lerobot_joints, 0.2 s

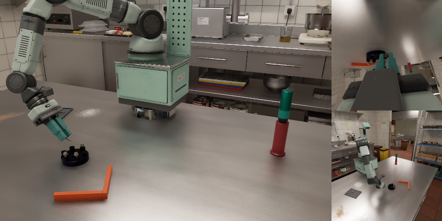R joints 35 65 9 95 35 51 28, 429 -113 48, -4 67 -74, -100 -5 0, 13. Camera 1083 568 480, -84 -40 -36, -42 91 0
{"j1.pos": 35.0, "j2.pos": 65.0, "j3.pos": 9.3, "j4.pos": 94.9, "j5.pos": 34.9, "j6.pos": 50.8, "j7.pos": 27.8, "grip.pos": 14}

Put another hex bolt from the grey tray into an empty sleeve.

{"j1.pos": 28.5, "j2.pos": 59.4, "j3.pos": 7.1, "j4.pos": 99.7, "j5.pos": 33.4, "j6.pos": 43.7, "j7.pos": 30.7, "grip.pos": 0}
